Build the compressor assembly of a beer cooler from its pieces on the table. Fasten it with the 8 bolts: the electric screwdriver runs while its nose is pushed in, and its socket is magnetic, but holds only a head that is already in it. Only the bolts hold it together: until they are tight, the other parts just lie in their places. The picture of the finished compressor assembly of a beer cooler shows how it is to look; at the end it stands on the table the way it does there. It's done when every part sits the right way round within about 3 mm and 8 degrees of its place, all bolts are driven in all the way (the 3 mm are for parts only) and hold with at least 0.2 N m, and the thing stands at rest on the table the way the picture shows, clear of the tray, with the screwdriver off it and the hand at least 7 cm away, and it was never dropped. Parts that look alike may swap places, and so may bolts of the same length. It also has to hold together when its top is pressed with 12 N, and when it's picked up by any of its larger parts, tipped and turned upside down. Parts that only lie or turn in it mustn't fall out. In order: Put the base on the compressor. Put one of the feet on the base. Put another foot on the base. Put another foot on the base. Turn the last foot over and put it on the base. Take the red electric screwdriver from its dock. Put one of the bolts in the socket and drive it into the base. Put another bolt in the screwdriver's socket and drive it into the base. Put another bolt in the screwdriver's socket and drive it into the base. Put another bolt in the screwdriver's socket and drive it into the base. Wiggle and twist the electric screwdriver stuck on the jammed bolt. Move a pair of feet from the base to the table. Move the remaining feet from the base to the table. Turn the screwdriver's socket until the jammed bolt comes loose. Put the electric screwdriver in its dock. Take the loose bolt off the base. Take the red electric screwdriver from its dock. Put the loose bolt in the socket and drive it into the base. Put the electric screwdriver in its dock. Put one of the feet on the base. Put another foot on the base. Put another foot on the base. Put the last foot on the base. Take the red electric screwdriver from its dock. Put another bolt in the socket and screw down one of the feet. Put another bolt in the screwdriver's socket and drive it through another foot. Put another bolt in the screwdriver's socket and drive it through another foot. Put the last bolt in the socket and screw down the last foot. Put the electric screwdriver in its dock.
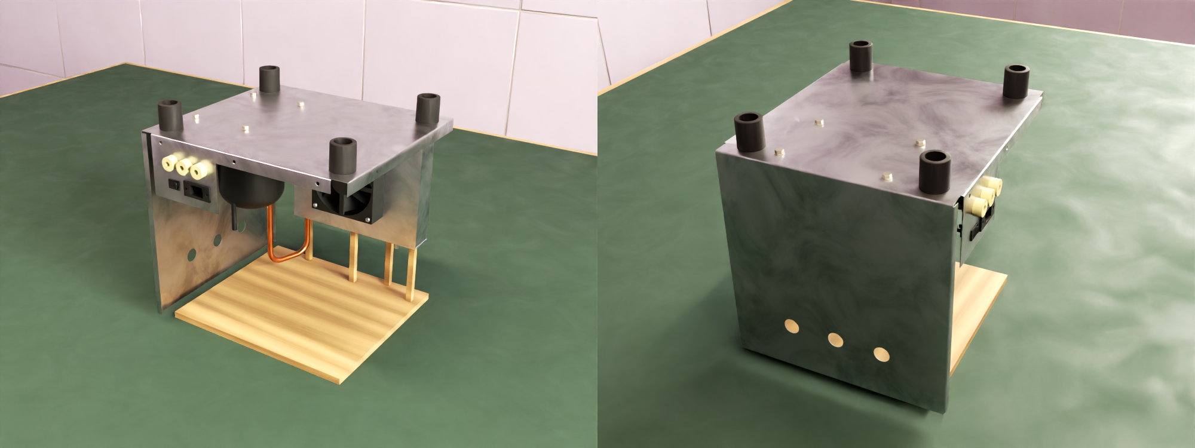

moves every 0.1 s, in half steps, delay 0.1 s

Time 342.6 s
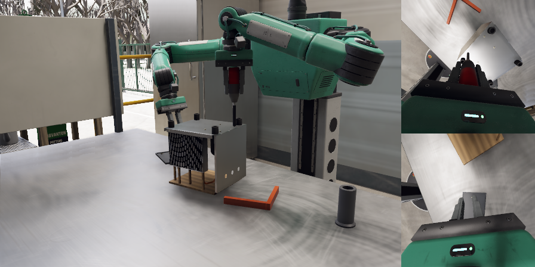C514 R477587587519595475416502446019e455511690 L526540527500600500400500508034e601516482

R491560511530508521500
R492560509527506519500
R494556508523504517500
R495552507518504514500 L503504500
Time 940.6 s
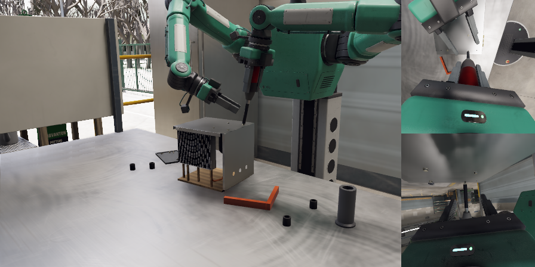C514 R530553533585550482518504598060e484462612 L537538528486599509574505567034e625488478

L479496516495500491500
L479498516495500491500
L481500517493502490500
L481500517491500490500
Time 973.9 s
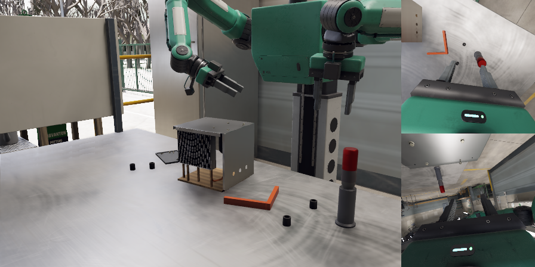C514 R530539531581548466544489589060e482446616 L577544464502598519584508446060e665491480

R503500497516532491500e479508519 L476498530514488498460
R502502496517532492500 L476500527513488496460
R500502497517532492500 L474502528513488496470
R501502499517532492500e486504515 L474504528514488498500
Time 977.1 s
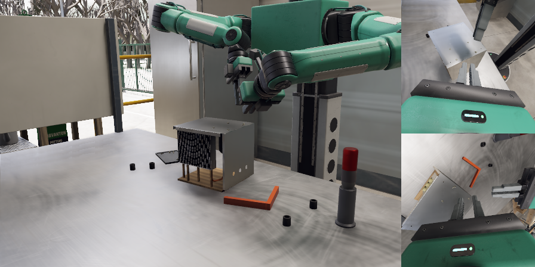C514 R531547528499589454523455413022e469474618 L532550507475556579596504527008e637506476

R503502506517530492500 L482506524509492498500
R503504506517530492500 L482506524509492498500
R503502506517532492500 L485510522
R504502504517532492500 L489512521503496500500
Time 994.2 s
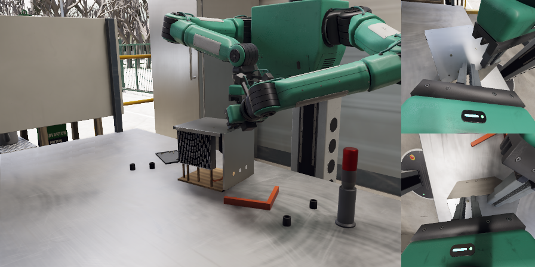C514 R534566531500600500442500418014e479486602 L523564521470549582594500534008e631515479

hold
hold
hold
hold
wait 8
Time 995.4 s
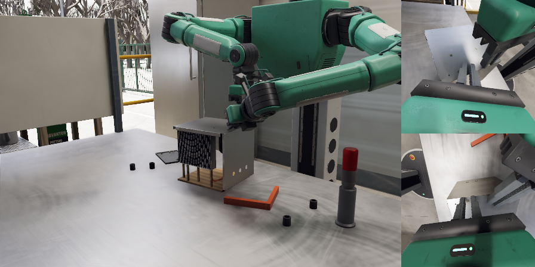C514 R534566531500600500442500418014e479486602 L523564521470549582594500534008e631515479

hold
hold
hold
hold
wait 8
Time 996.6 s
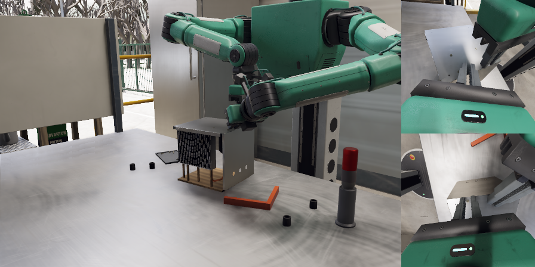C514 R534566531500600500442500418014e479486602 L523564521470549582594500534008e631515479

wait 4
L500502503
L501504504
L500506506
L500510506
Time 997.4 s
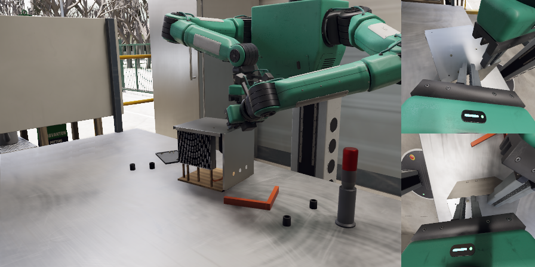C514 R534566531500600500442500418014e479486602 L523564521470548582594501534008e631515479

L501512504
L501516504
L501518504
L501520504
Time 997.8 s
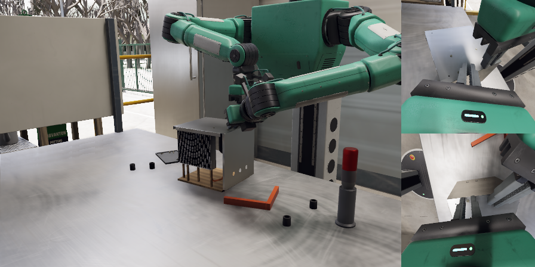C514 R534566531500600500442500418014e479486602 L523564521469548582594501534008e630516479

L501522504
hold
hold
hold
hold
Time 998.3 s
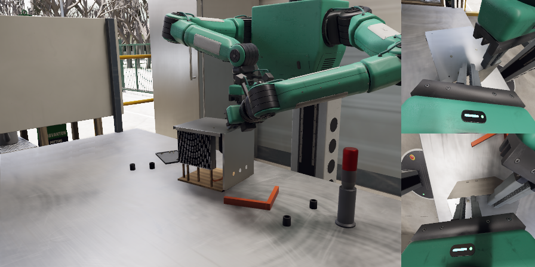C514 R534566531500600500442500418014e479486602 L523564521469547583594501534008e630516479

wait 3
R500498500
R499498499
hold
hold
R500500503500500500486
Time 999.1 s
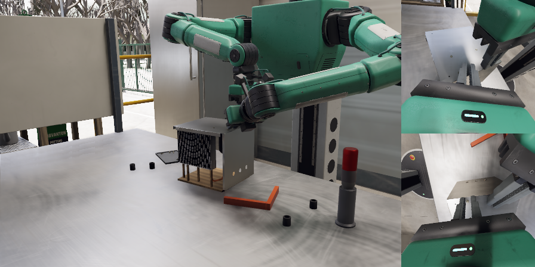C514 R534566530500600500442500418014e479486602 L523564521469547583594501534008e630516479

hold
hold
hold
hold
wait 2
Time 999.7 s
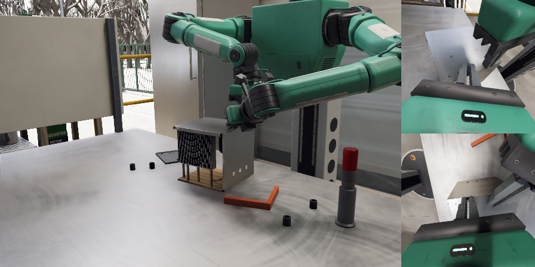C514 R534566531501600500442501418006e479486602 L523564521469547583594501534008e630516479

hold
hold
hold
R497498500
hold
hold
R496496501
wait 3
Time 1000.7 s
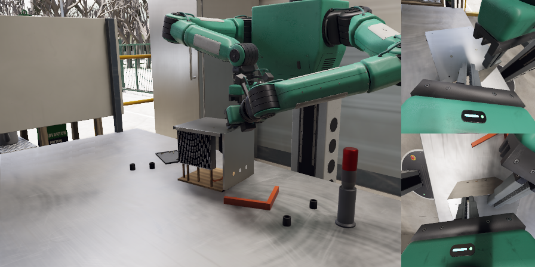C514 R534566531501600500442501418006e479486602 L523564521469547583594501534008e630516479

R494494503
hold
hold
hold
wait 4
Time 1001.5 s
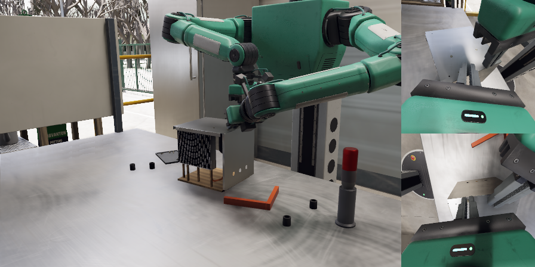C514 R534565531501600500442500418006e479486602 L523564521469547583594501534008e630516479

hold
hold
hold
hold
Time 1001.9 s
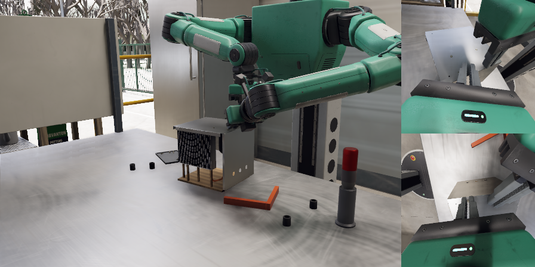C514 R534565531501600499443500418006e479486602 L523564521469547583594501534008e630516479

R494496503
hold
R494494503
hold
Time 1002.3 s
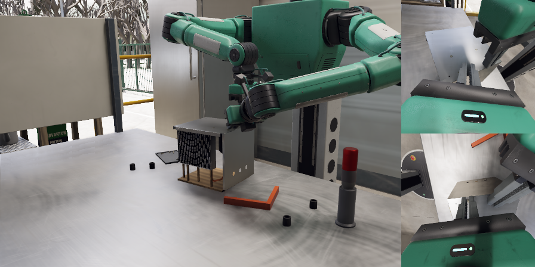C514 R534565531501600500443500418006e479486602 L523564521469547583594501534008e630516479

R493494504
hold
R493494504
hold
R493494504
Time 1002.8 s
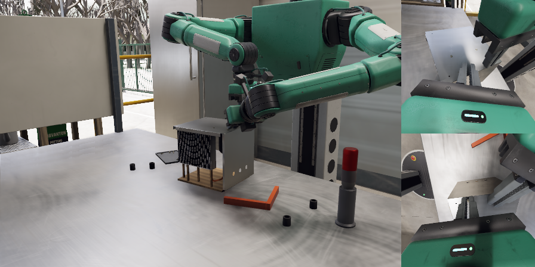C514 R534565531502600500443501418006e478486603 L523564521469547583594501534008e630516479

hold
hold
hold
hold
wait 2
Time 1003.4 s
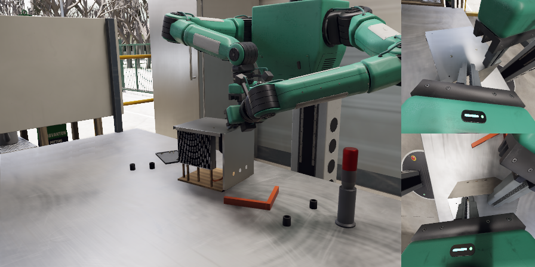C514 R534565531502600500443501418006e478486603 L523564521469547583594501534008e630516479

hold
hold
hold
hold
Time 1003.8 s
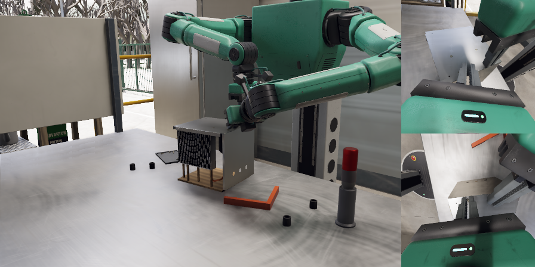C514 R534565531501600499443500418006e478486603 L523564521469547583594501534008e630516479

hold
hold
hold
hold
hold
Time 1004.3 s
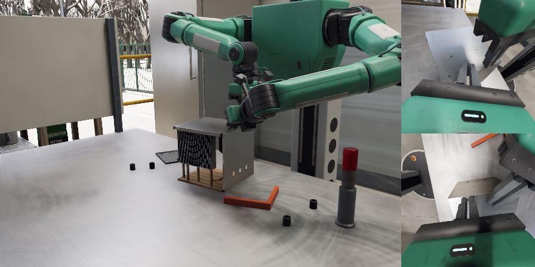C514 R534564531502600499443501418006e478486603 L523564521469547583594501534008e630516479

hold
hold
hold
hold
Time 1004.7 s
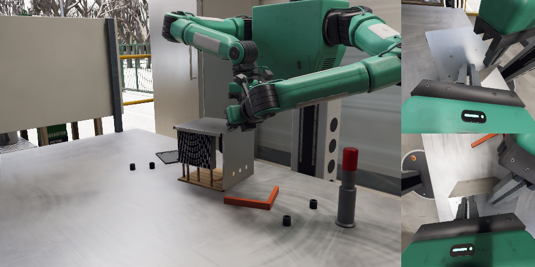C514 R534564531501600499442500418006e478485603 L523564521469547583594501534008e630516479

hold
hold
hold
hold
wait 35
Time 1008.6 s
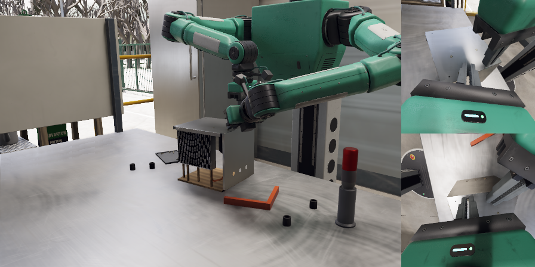C514 R533564531500600500442500418006e479485602 L523564521469547583594501534008e630516479

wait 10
R500502503
R500500503
hold
R500498503
R500498503500500500515
R500500503500500500510
hold
hold
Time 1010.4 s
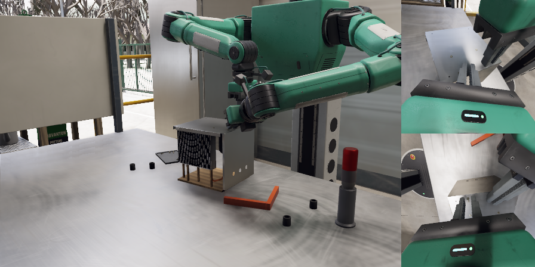C514 R533564531500600500442500418016e478485603 L523564521469547583594501534008e630516479

R499498501
R499496501
R499492501
R500490503
R500490500
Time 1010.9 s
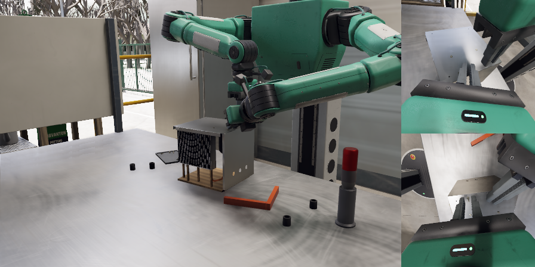C514 R533563531500600500442500418016e478484603 L523564521469547583594501534008e630516479

hold
hold
R500500503
hold
hold
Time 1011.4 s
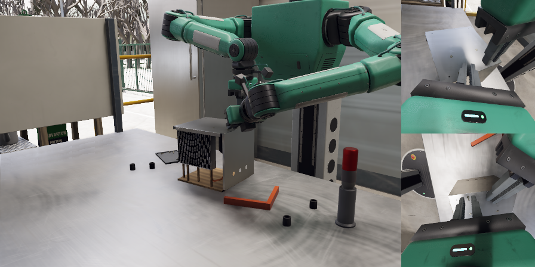C514 R533562531500600500442500418016e478484603 L523564521469547583594501534008e630516479

hold
hold
hold
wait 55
R499500501500500500497
